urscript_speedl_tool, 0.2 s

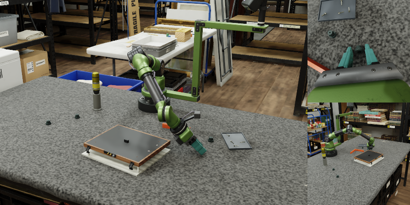R 192 710 1313, 66 74 13, 21 -1 -98, 38. Camera 731, 0 36 93, 100 -1 0

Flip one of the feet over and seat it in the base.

speedl(in_tool([-0.005, -0.001, 0.010, 0.02, 0.10, 0.02]), a=5)
rq_move(151)
